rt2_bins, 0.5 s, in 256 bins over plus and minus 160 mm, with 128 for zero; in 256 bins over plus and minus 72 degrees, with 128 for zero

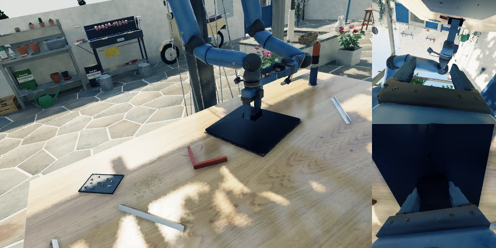R 487 -125 839, -1 -1 -100, -23 97 0, 67. L 419 62 951, 0 -100 0, 100 0 0, 85. Base. Camera 1178 -762 1342, -80 36 -49, 48 86 -16

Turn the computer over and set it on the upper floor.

0 134 130 119 128 127 128 99 128 128 128 128 128 128 24 128 128 128
